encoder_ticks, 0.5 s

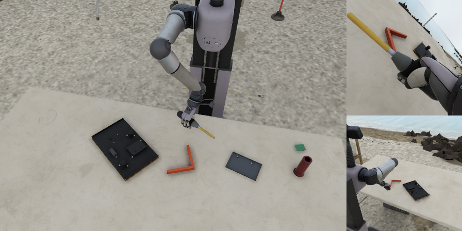R joints 95 11 34 114 38 69 -18, 409 -50 47, 6 10 -99, 86 -51 0, 0, tips 13 37 101, 18 41 103, 4 38 102, -10 39 101. Torso joints 844. Base. Camera 1264 56 1125, -64 -14 -76, -20 98 -1
3131,2176,2432,3346,2477,2830,1840,0,13,37,101,18,41,103,4,38,102,-10,39,101,844,0,0,2048

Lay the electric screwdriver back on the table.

3106,2169,2424,3322,2458,2825,1851,0,21,59,89,16,18,87,4,36,100,-10,38,100,844,0,0,2048
